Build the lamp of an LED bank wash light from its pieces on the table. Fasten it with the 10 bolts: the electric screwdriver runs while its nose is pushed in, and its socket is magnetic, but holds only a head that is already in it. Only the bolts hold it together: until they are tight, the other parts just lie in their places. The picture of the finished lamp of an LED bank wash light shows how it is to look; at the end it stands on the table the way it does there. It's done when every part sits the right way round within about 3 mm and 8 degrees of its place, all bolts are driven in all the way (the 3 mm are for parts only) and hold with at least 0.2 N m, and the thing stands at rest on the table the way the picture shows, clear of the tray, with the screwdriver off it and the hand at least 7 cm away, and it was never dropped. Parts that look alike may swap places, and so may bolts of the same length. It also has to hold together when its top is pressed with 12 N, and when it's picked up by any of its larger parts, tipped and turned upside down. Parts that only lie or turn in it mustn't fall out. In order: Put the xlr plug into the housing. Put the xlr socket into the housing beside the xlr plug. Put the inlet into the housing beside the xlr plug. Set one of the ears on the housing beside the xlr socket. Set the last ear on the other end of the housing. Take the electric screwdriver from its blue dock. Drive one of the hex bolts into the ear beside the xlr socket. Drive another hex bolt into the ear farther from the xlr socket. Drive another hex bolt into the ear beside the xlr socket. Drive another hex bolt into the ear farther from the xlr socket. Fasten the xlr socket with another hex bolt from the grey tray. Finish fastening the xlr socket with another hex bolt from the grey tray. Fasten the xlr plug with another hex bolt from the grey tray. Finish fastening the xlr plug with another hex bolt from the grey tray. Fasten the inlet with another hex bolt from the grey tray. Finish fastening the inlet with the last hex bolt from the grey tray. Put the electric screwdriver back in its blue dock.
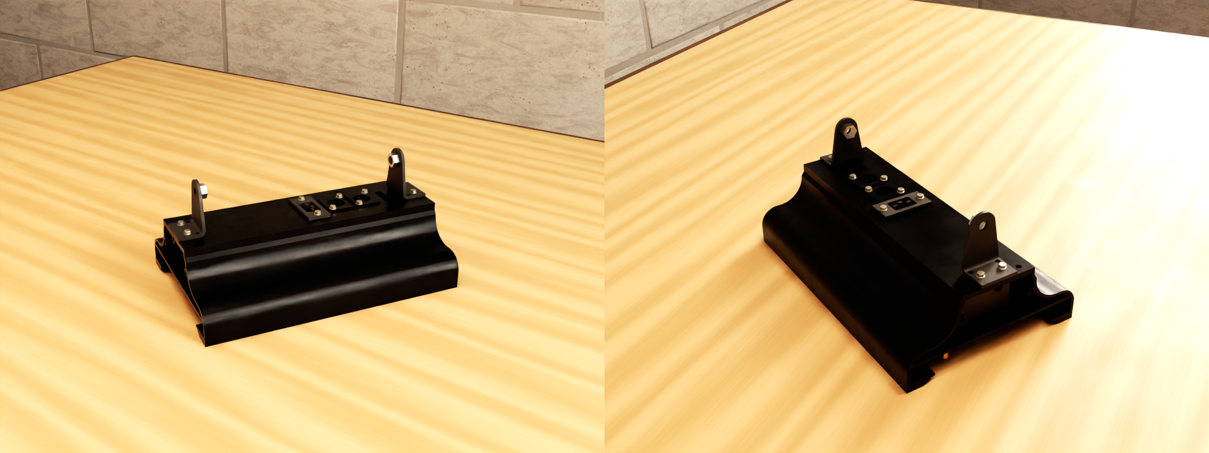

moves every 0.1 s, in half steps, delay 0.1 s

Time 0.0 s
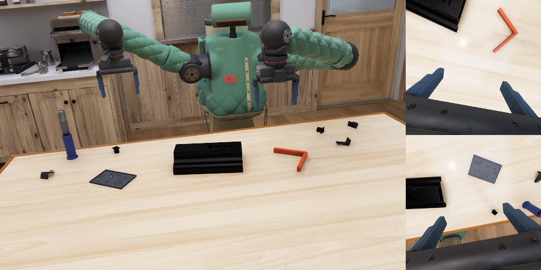C523 R420583547500600500401500489110e370525665 L552591512500600501599500514110e635571598

R502496504 L502496504
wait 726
L503498503
hold
R503498501 L501498502
Re505490481 L501498502e486500493
hold
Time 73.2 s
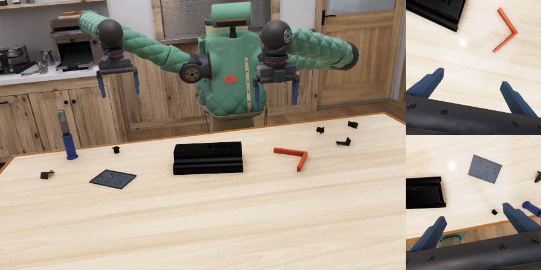C523 R420583546500600500401500489110e370525665 L552591512500600501599500514110e635571598

R502496504e503484481 Le491494495
Re500482480
Re502478480
Re502480480
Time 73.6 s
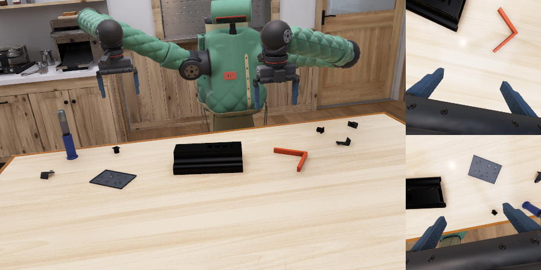C523 R420583546500600500401500489110e369522665 L552591512500600501599500514110e637569598

Re502478480
R502498504e501476478
Re501474478
Re503472477 L502498504
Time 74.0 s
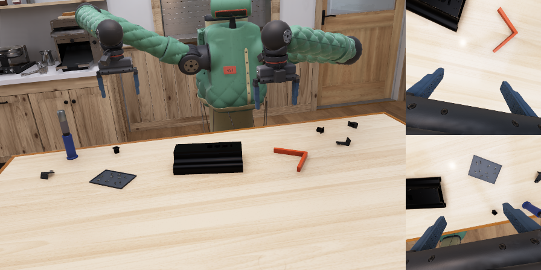C523 R420583546500600500401500489110e368517664 L552592512500600501599499514110e638565598

Re503470477 Le491488495
Re502470475 Le491488493
Re502468475 Le491486493
Re502470475 Le491486495
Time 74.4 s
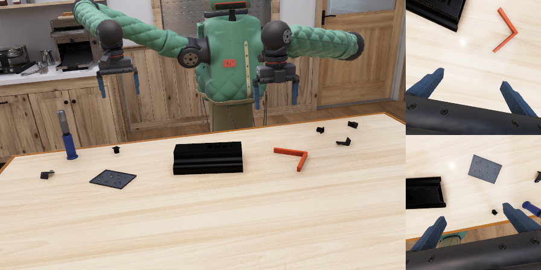C523 R420583546500600500401500489110e367510663 L552592512500600501599499514110e640561598

Re504470474 Le489486494
Re504468474 Le489486494
Re506468474 Le489484494
Re506470474 Le489486494
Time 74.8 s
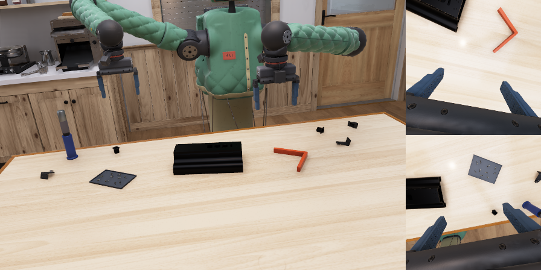C523 R420583546500600500401500489110e366503661 L552592512500600501599499514110e641557598

Re506472474 Le487486495
Re506474474
Re506474474
R501494502e508476473 L502496504
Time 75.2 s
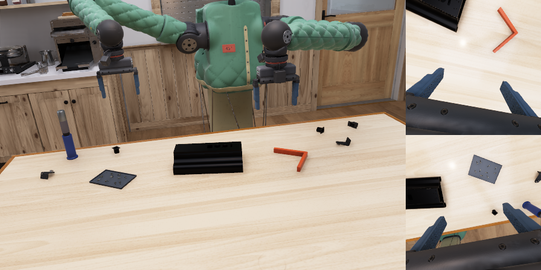C523 R420583546500600500401500489110e365497659 L552592512500600501599500514110e642552598

Re509478475
hold
Re508484477
hold
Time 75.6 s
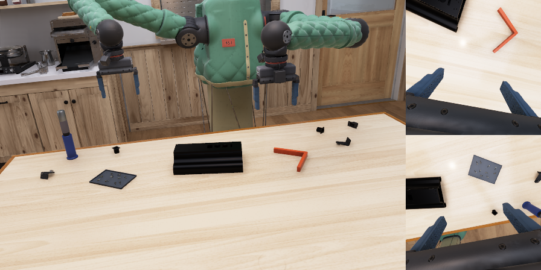C523 R420583546500600500401500489110e365493658 L552592512500600501599500514110e643549598

R502492504e510484476 L501492502
hold
hold
hold
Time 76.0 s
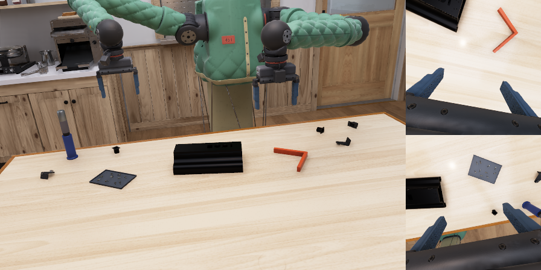C523 R420583546500600500401500489110e365490657 L552591512500600501599499514110e643547598

hold
hold
hold
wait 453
R500496506
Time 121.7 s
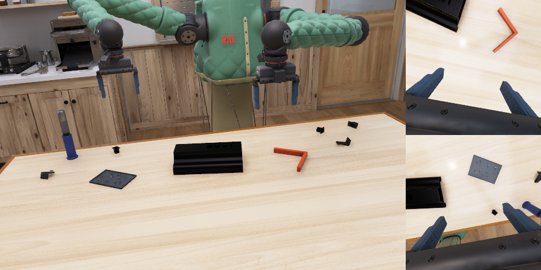C523 R420583546500600500401500489110e365490657 L552592512500600501599500514110e643547598

R495498515
R485498526
R467500546
R454504561
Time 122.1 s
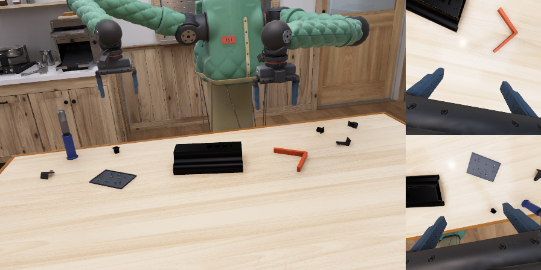C523 R417583550500600500401500489110e363492660 L552592512500600501599500514110e643547598

R451504569
R453502568
R462502555
R471500540
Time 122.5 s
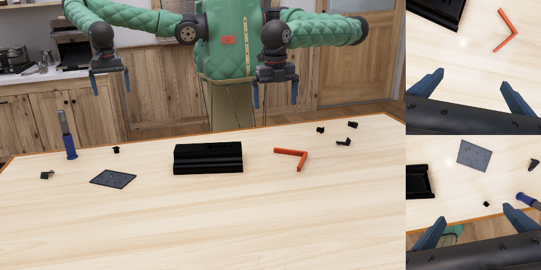C523 R407585564501600500401501489110e352505676 L551591512500600501599499514110e643547598

R478498531
R480498530e485542515
R478498531
R476500532e492520517
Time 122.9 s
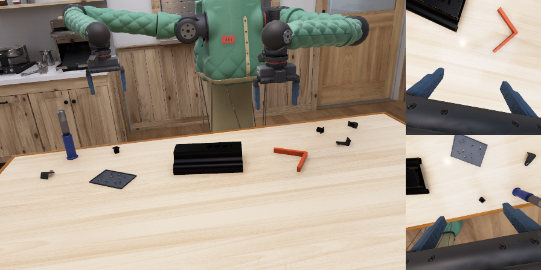C523 R402586570500600500401500489110e346518684 L552592512500600501599500514110e643547598

R476500536e502470521
R476498541e510434524
R478498540e514432522
R479500537
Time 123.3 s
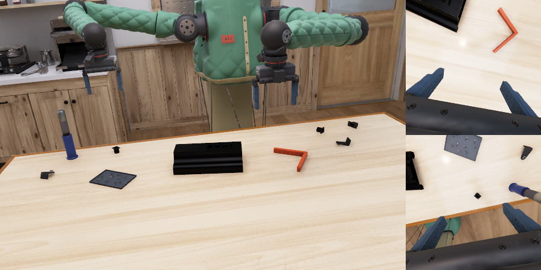C523 R396587577500600500401500489110e346512692 L552591512500600501599499514110e643547599

R468502548e509460531
R453504563
R447504575
R448504576
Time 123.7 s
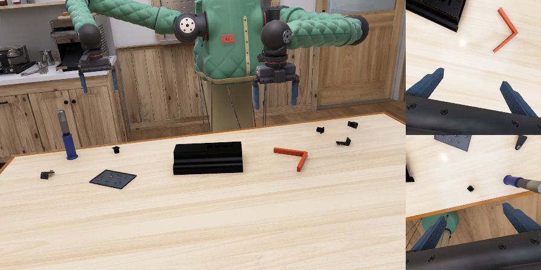C523 R388588588500600500401500489110e350496704 L552592512500600501599500514110e642547598

R451504573 L503496503
R451504569
R461504556
R471502540
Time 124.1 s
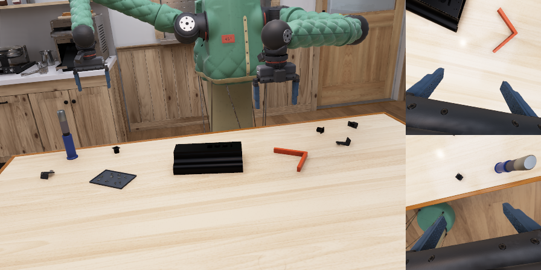C523 R376590603500600500401500489110e354486719 L552591512500600501599500514110e643547598

R485500521
hold
R502496504
R502496504
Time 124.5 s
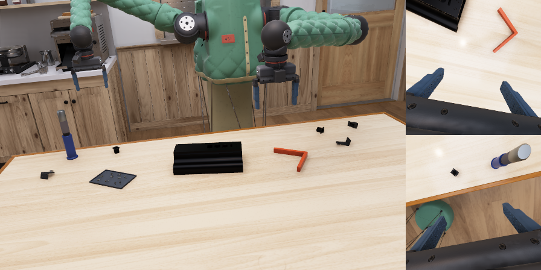C523 R374591607500600500401500489110e356483724 L552592512500600501599499514110e642547598

hold
hold
hold
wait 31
Re485530491
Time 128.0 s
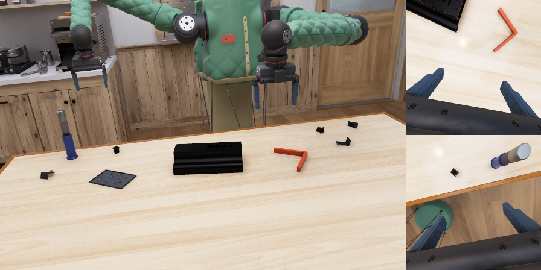C523 R373590607500600500401500489110e356483724 L552591512500600501599500514110e642547598

Re477550497
Re473560498
Re475558498
Re474558496
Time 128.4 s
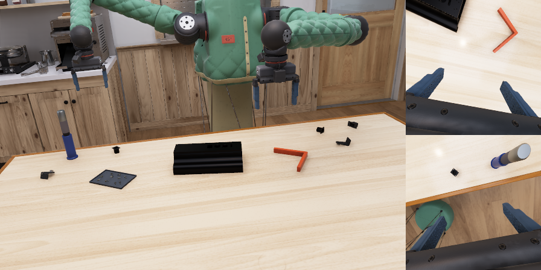C523 R373590607500600500401500489110e353490726 L552591512500600501599500514110e642547598

Re476556495
Re479554492
Re479556492
Re481554491
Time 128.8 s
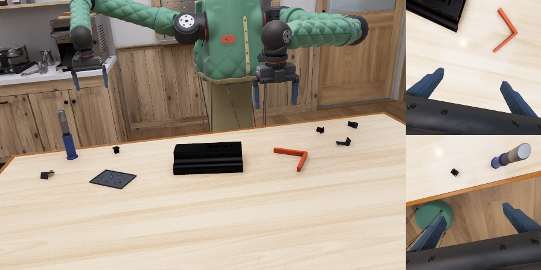C523 R374590607500600500401500489110e350500728 L552592512500600501599500514110e642547598

Re483552490
Re485550489
Re485548489
Re486548487
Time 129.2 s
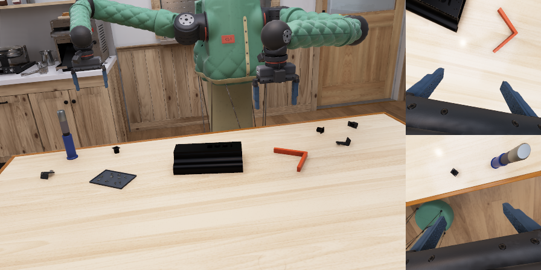C523 R373590607500600500401500489110e347509730 L552591512500600501599500514110e642547598

Re488546488
Re488546488
Re487546486
Re489542485
